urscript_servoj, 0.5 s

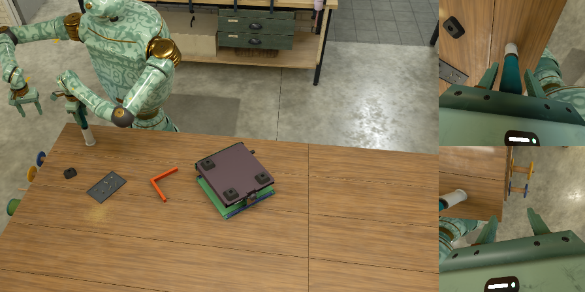R joints 92 59 -89 116 -128 107 -17, 434 -270 199, 0 0 -100, 65 -76 0, 62. L joints 72 -2 -80 103 115 -133 79, 330 -82 161, 0 0 -100, -94 -35 0, 54. Torso joints 318. Base. Camera 1186 1126 1385, -59 -34 -73, -48 88 -3
servoj([1.6127, 1.0354, -1.5571, 2.0332, -2.2401, 1.8681, -0.3011]) # right
rq_move(112) # right
servoj([1.2536, -0.0403, -1.4031, 1.7912, 2.0132, -2.3258, 1.3743]) # left
rq_move(129) # left
set_torso([0.318])
set_base([0.000, 0.000, 0.0000])

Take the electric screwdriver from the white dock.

servoj([1.2461, -0.0409, -1.4055, 1.7884, 2.0020, -2.3219, 1.3686]) # left
rq_move(222) # left
